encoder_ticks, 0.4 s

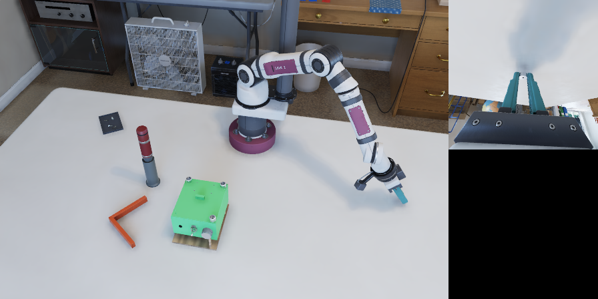R joints -57 55 88 54 34 -116, 201 507 786, -19 52 -84, -94 -34 0, 17. Camera 1150 214 1787, -71 -20 -68, -24 97 -3
1397,2676,3055,2665,2433,730,17

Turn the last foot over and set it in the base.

1405,2628,3033,2240,2508,1099,10
